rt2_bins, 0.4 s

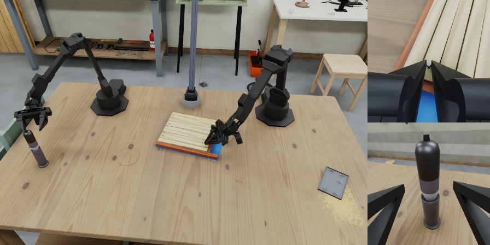R 473 -665 165, 91 33 -26, 34 -94 0, 60. L 360 104 47, 12 -66 -74, -99 -10 -8, 6. Camera 1300 84 1005, -74 -7 -66, -10 100 0

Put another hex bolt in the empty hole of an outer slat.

0 128 128 128 128 128 128 24 128 130 126 103 125 130 248
